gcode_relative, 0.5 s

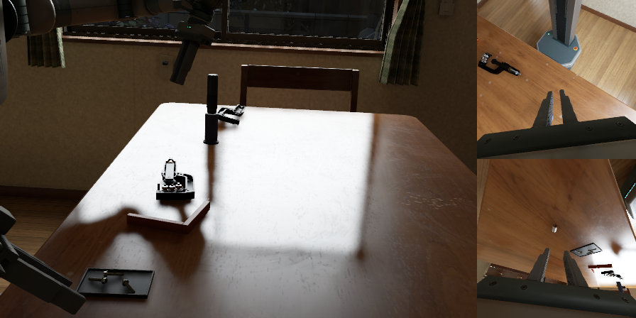R 518 -641 97, 54 44 -71, -63 78 0, 36. L 509 363 189, -30 -26 -92, -67 75 0, 18. Base. Camera 748 -1251 490, -3 95 -31, 100 5 4

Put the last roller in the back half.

T1 G91 G1 X1.9 Y-6.0 Z-50.6 A0.5 B-0.6 C-2.1 S36.3
